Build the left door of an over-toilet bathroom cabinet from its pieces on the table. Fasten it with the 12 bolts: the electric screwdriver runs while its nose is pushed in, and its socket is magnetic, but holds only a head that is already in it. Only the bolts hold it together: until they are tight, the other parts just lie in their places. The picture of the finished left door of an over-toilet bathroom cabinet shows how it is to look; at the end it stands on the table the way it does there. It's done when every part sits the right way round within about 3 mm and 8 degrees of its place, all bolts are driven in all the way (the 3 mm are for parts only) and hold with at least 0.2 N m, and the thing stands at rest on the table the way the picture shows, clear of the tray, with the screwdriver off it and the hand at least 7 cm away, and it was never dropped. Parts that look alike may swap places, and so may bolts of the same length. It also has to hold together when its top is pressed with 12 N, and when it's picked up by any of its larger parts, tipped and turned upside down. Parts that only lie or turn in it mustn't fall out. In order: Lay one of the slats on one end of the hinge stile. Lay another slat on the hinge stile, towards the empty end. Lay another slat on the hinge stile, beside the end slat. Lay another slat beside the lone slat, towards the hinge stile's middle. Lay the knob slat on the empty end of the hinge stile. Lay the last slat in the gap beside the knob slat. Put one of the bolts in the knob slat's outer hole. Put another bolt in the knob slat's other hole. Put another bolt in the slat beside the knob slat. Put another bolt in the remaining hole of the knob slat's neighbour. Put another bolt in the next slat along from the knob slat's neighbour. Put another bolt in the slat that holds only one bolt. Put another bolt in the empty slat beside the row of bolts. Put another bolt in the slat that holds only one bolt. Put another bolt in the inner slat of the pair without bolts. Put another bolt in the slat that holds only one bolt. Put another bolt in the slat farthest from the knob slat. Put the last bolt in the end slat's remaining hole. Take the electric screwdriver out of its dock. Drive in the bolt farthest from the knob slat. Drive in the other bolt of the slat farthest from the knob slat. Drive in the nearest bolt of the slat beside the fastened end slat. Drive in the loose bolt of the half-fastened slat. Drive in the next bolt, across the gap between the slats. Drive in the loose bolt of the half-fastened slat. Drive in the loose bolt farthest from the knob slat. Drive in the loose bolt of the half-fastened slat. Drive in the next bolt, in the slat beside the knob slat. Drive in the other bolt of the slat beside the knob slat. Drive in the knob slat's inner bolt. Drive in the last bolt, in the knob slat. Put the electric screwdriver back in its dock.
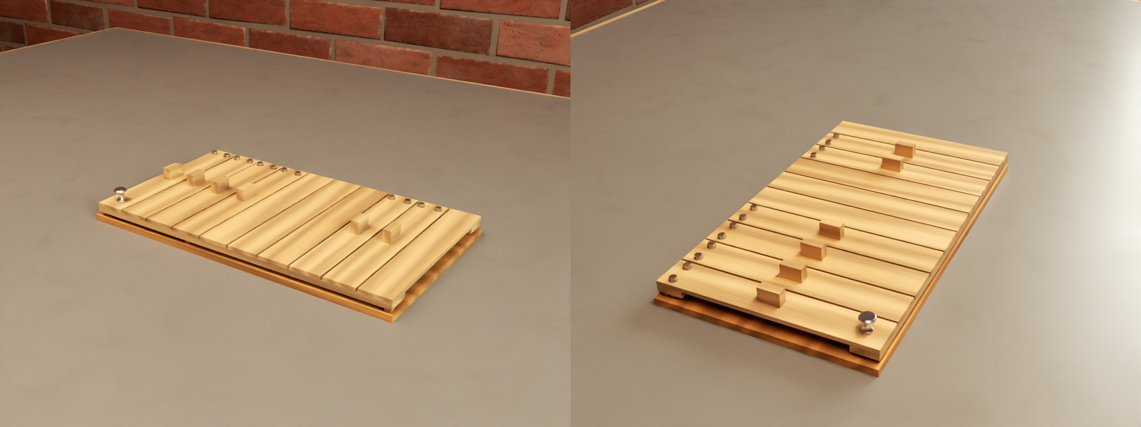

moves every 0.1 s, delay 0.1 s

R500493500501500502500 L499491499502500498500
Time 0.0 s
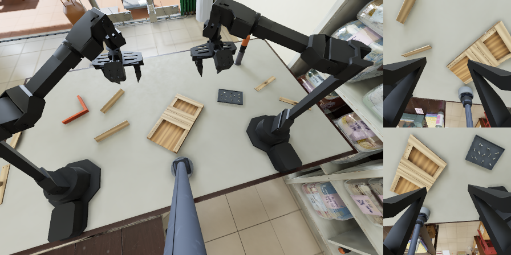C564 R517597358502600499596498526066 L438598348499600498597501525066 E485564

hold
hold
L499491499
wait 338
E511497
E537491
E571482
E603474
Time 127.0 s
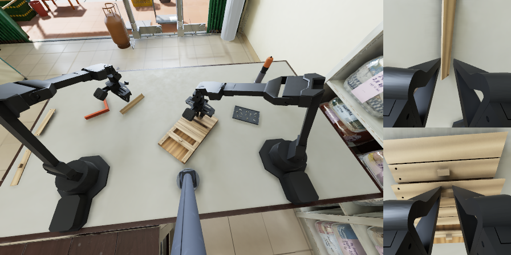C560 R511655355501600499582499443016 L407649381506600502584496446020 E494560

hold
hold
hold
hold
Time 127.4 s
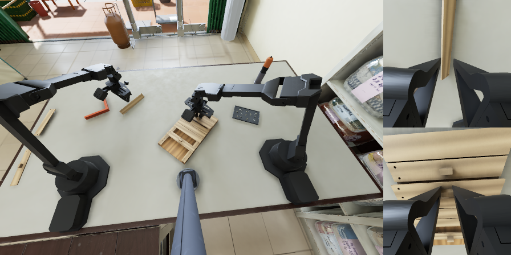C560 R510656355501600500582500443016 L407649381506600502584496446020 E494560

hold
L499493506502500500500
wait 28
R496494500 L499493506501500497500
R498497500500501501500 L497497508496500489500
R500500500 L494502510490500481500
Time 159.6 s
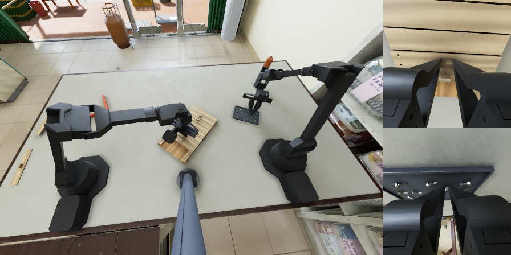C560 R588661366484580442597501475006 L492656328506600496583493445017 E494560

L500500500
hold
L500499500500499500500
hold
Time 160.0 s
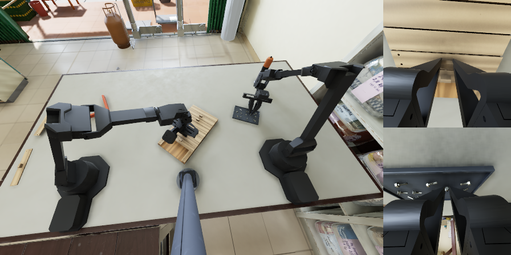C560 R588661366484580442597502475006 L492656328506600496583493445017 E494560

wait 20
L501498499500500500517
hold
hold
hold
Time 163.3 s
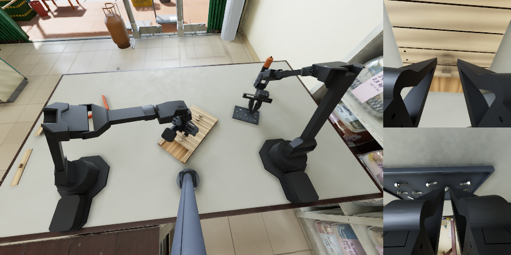C560 R588661366484580442597502475006 L492651328505600496583493445028 E494560

L457481508
L441487512503502497500
L431489514503502497500
L428489513
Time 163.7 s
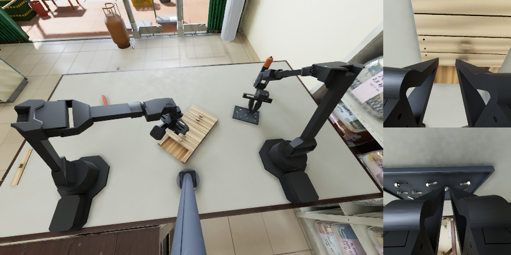C560 R588661366484580442597502475006 L479649329506600497581493442027 E494560

L428490511503501497500
L428491510
L428492509503499498500
L428494509503497498500
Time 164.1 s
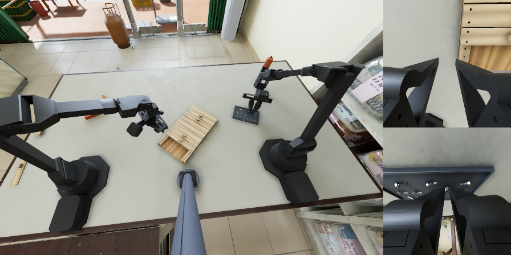C560 R588661366484580442597502475006 L456649332506600498580494440027 E494560

L428494509503496498500
L428495510503495498500
L428495510503493499500
L428496509503491499500
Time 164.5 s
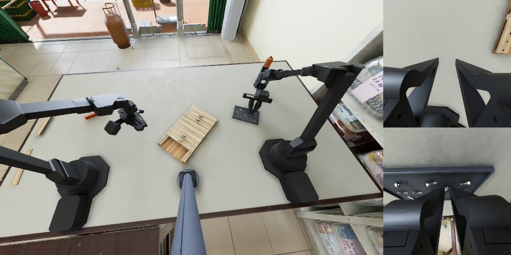C560 R588661366484580442597502475006 L433649335506600499582494443027 E494560

L428497509503489499500
L428497509503487499500
L428496509503485500500
L427496510503484500500
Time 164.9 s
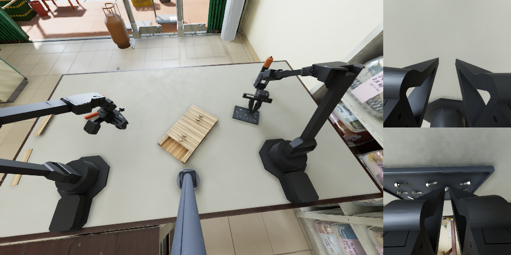C560 R588661366484580442597502475006 L410650337506600501588495453027 E494560

L427496510503483500500
L425497510503481500500
L424496511503480500500
L424496512503480501500
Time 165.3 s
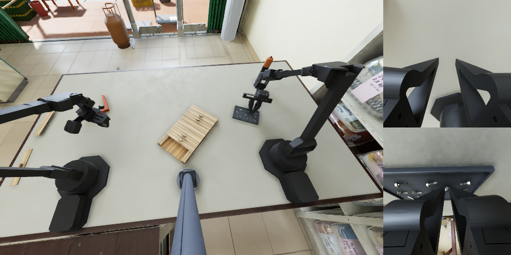C560 R588661366484580442597502475006 L387650340505600503595496470027 E494560

L425495512503481501500
L424494512502482501500
L423494512502483501500
L423494511502485501500
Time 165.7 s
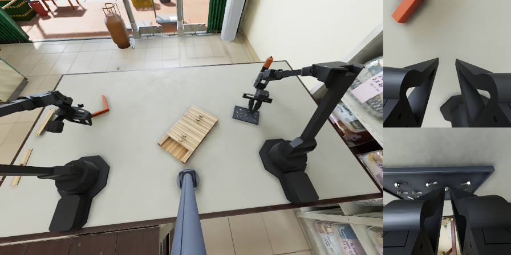C560 R588661366484580442597502475006 L364650342504600504599497490027 E494560

L422495511502487502500
L422494510502488502500
L422494509502490502500
L422494509502492502500
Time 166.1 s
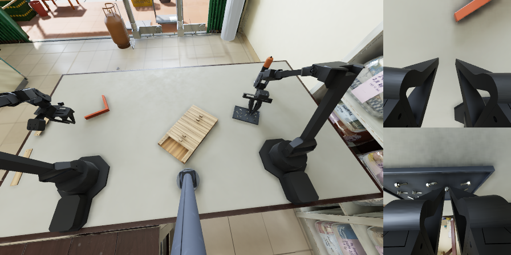C560 R588661366484580442597502475006 L341650345502600505600498504027 E494560

L422494508
L422494508502496502500
L422493508
L423492508502498503500
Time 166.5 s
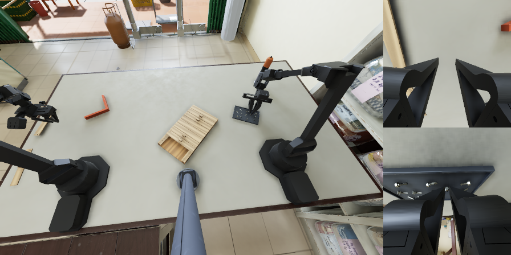C560 R588661366484580442597502475006 L318650347501600505600498509027 E494560

L428492507502500503500
L435492506502501503500
L448492505
L461492504502501502500
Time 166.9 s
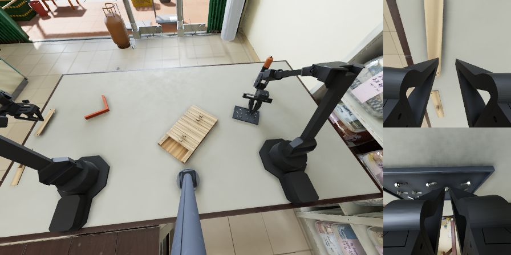C560 R588661366484580442597502475006 L297649348500600506600499509027 E494560

L474492504
L482492504
L488492503
hold
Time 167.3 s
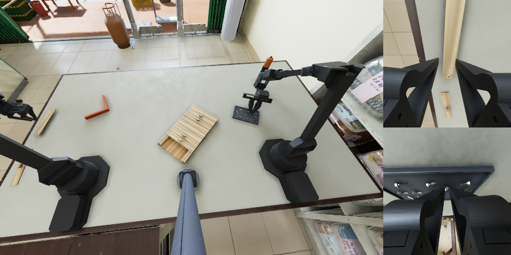C560 R588661366484580442597502475006 L290649349500600506600499508027 E494560

hold
hold
hold
hold
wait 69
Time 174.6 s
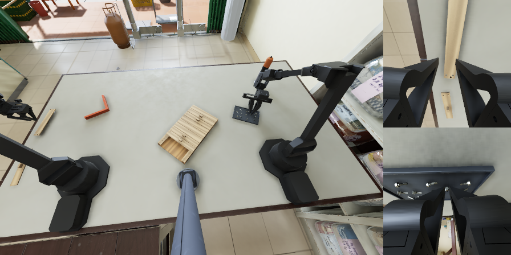C560 R588661366484580443597502475006 L290649349500600506600499508027 E494560

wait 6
L495496501
L497507499501501502500
L499518499
L502523499500501501500
L504522501
L505516502
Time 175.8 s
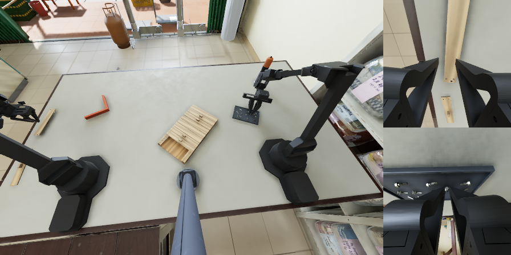C560 R588661366484580443597502475006 L290654349500600506600500508027 E494560

L507510503
L508502504501501502500
L507497505502501500500
L504496504502501492500
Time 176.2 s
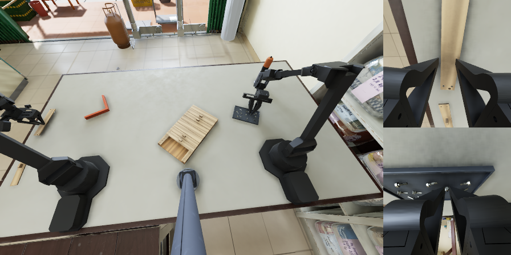C560 R588661366484580443597502475006 L292659348500600506600500508027 E494560

L500495503503501484493
L497495502503501478500
L494493500503500477500
L495491500503500478500
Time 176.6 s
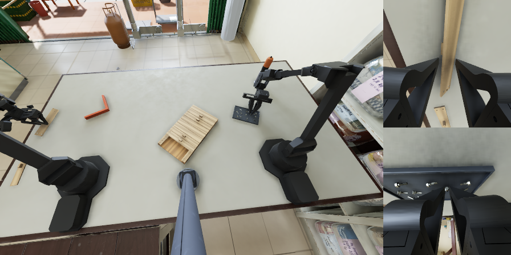C560 R588661366484580443597502475006 L294661349515599506599485505027 E494560

L497490502503500481500
L497490502503500486500
L496491502502500491480
hold
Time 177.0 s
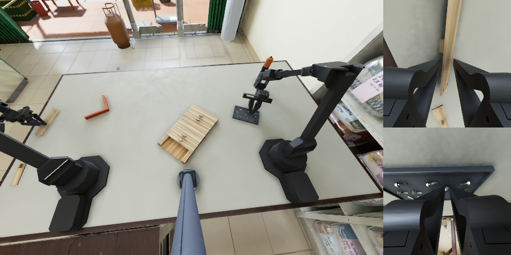C560 R588661366484580443597502475006 L294660349537593507593462505020 E494560

L495492502502500499500
hold
L495493502502499504500
L498489504501499513500
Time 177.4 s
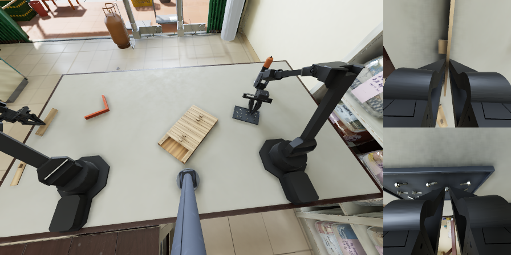C560 R588661366484580443597502475006 L295660349542590507590458505003 E494560

L500486504501499523500
L502485504500499531500
L503486504500498533500
L504487503500498534500
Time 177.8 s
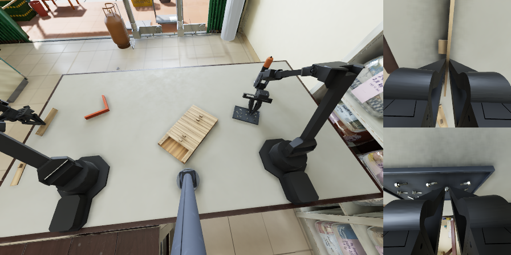C560 R588661366484580443597502475006 L295659349527596507596473506003 E494560

L504489503500499534500
L504490502500500534500
L504491502501500532500
L504492502501501528500
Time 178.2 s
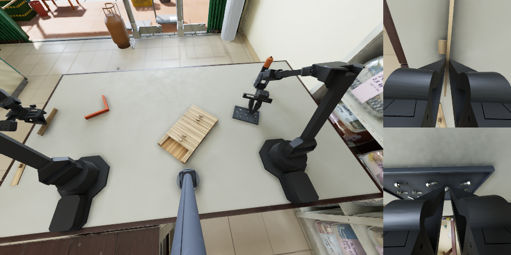C560 R588661366484580443597502475006 L297659349493600505599506510003 E494560

L503492502501502523500
L502491503501502516500
L501490504502502511521
L500490504
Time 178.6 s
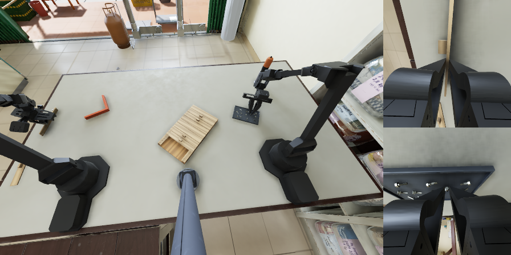C560 R588661366484580443597502475006 L298660348469595503595531510003 E494560

hold
L499488504502501503500
L501488504
L506488505
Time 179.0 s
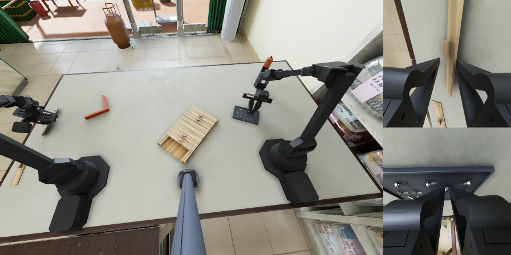C560 R588661366484580443597502475006 L299660348466594504594534509024 E494560

L512489505
L517489505
L519486505502501501500
L517480505
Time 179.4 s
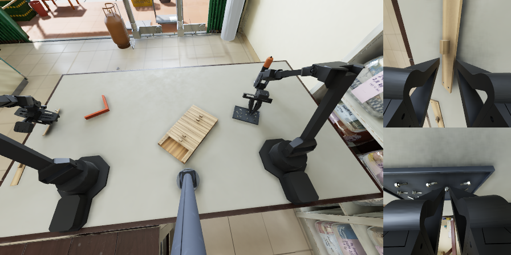C560 R588661366484580443597502475006 L302660348466594503594534509024 E494560

L511473505501506501510
L501465508500519500500
L493464510497534498500
L488469513495545496500
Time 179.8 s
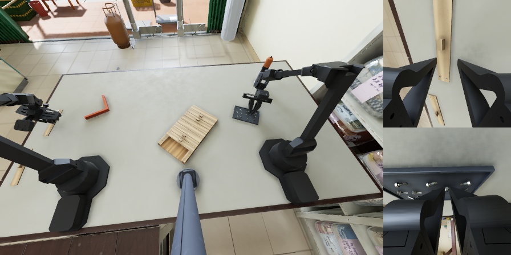C560 R588661366484580443597502475006 L307657348467594504595533501034 E494560

L485476512493550495500
L486483512492553494500
L488490512491554493500
L488494511491554493500
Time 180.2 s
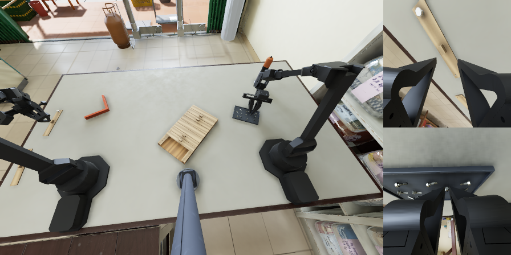C560 R588661366484580443597502475006 L304651351478597510581524447034 E494560

L489494511493552493500
L489494510495547493500
L490494509497540494500
L491494507499529496500
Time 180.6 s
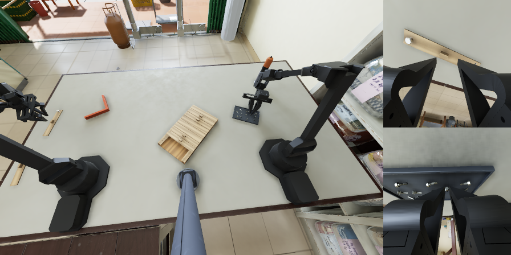C560 R588661366484580443597502475006 L303651354493599508537510408034 E494560

L492493505500520498500
L493493505501512499500
hold
L494493503502503501500
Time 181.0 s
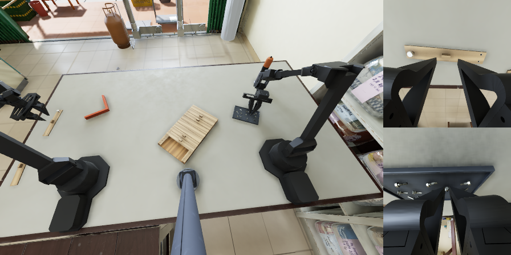C560 R588661366484580443597502475006 L302652355500600506510506401034 E494560

hold
L494492502
hold
hold
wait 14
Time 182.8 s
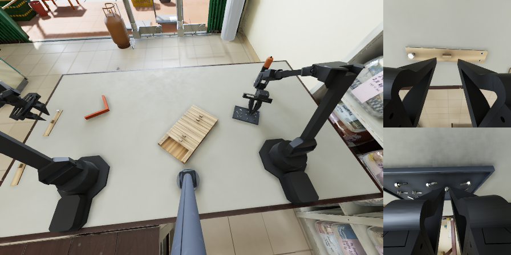C560 R588661366484580443597502475006 L302652355501600506507506400034 E494560

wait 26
L495494502
L495503501501499501500
L496514500501498501500
L496520500
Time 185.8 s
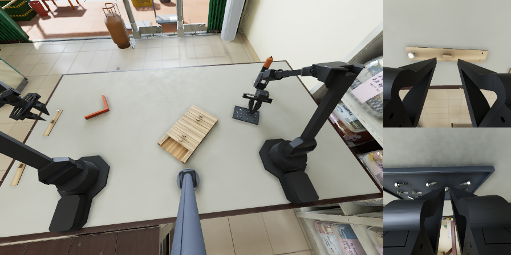C560 R588661366484580443597502475006 L301652355501600506507506400034 E494560

L497520499500497500500
L497516499
L497511499
L497507499
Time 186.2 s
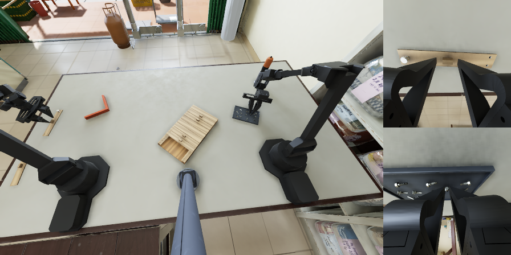C560 R588661366484580443597502475006 L301659355501600506509506401034 E494560

L497504500
hold
hold
hold
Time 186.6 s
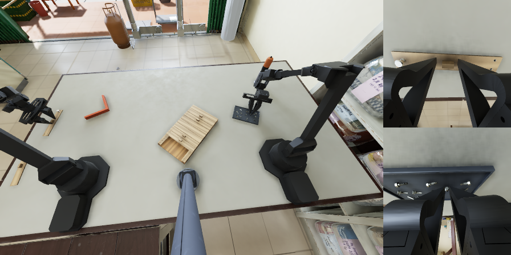C560 R588661366484580443597502475006 L301661356501600506509505401034 E494560

L497497499501499501466
hold
hold
hold
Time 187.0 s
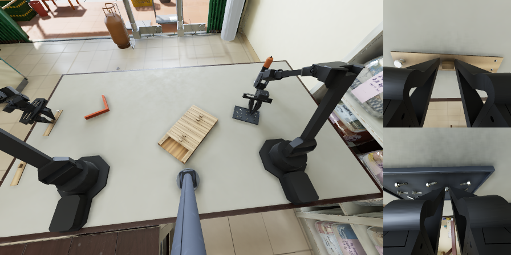C560 R588661366484580443597502475006 L301662355501600506509506401020 E494560

hold
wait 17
L498489501
L500470504503501502500
L509455503503503503500
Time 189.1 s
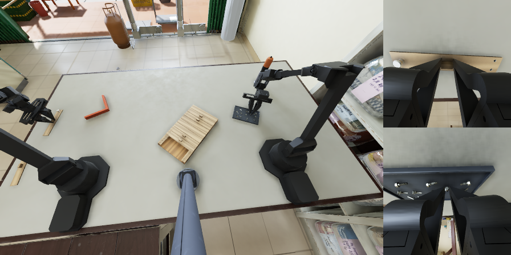C560 R588661366484580443597502475006 L301662355501600506509505401017 E494560

L527447499504507503500
L546452495503511503500
L564469490502515502500
L572482488502517502500
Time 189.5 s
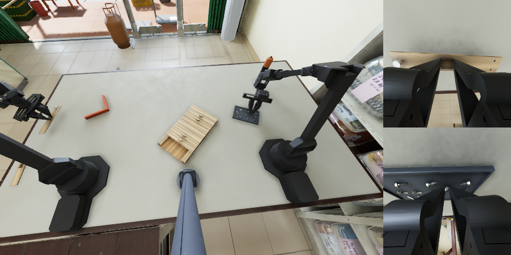C560 R588661366484580443597502475006 L309651353501600506503506400017 E494560

L574489487502518502500
L574493487502520502500
L575494488502522502500
L575494489502524501500
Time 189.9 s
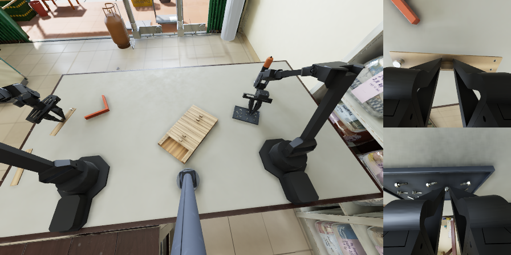C560 R588661366484580443597502475006 L333649349502600506484506401017 E494560

L575495490502527501500
L575495492502529501500
L576496494502531501500
L577496495502533501500
